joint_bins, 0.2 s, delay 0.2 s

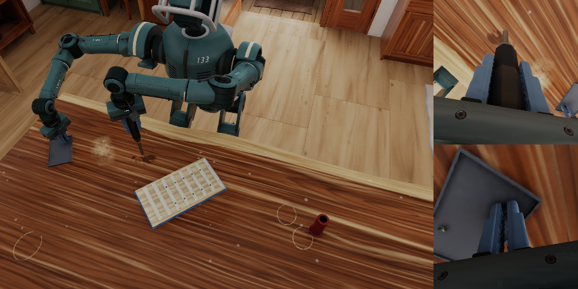R joints 64 81 -78 92 -94 77 111, 405 -494 16, 0 0 -100, -99 17 0, 6. L joints 112 -2 -88 73 -69 98 114, 425 -83 276, 0 1 -100, 62 -79 0, 28. Torso joints 306. Base. Camera 978 408 1072, -57 -20 -80, -32 95 -1

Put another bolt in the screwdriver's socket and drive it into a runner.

128 128 128 127 128 128 128 46 128 127 128 127 128 128 128 0 128 128 128 128
